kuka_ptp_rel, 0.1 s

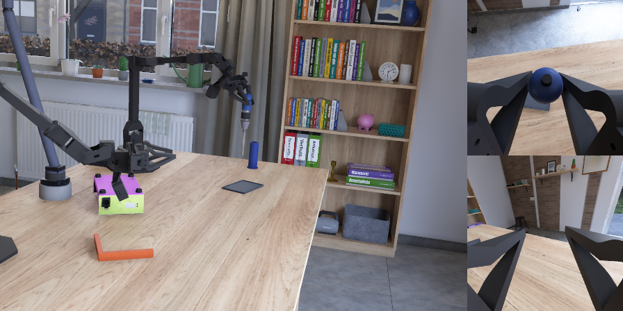R joints 29 -5 135 1 -40 0, 467 -244 1002, 88 48 1, 48 -88 0, 52. L joints 13 -1 84 1 53 -1, 541 357 1081, 68 -17 -71, -24 -97 1, 33. Camera 897 -1465 1298, -21 95 -22, 97 23 7

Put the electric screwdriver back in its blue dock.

R: PTP_REL {A1 -1.36, A2 -0.47, A3 0.50, A4 -0.50, A5 0.11, A6 0.04}
R: GRIP(51.7)
L: PTP_REL {A1 -2.85, A2 0.43, A3 -0.90, A4 0.09, A5 0.41, A6 -0.14}
L: GRIP(29.0)
